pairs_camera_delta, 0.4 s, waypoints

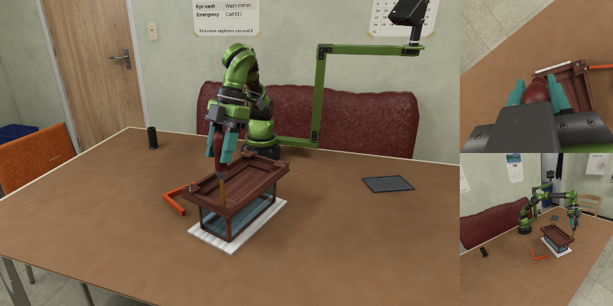R -26 4 756, -20 96 19, -70 -28 66, 39. Camera 625, -3 -90 -43

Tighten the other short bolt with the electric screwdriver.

position x=+0 y=+4 z=+2 rotation rx=+0.3 ry=+0.0 rz=-0.1 grip=-10
